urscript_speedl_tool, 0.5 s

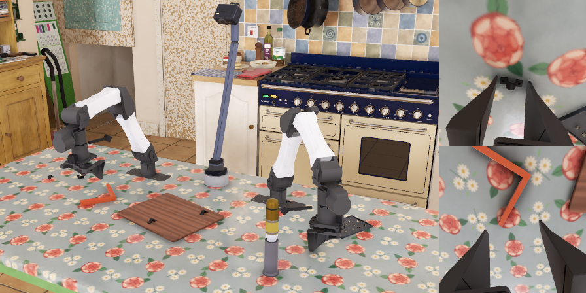R -472 720 1830, 4 100 8, 88 1 -47, 75. L 284 827 1489, 4 100 -5, 40 3 92, 44. Camera 1600, 0 32 95, 100 1 0

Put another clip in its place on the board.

speedl(in_tool([0.000, 0.000, 0.000, 0.00, 0.00, 0.00]), a=5) # right
rq_move(0) # right
speedl(in_tool([0.000, 0.000, 0.000, -0.01, 0.01, 0.00]), a=5) # left
rq_move(132) # left
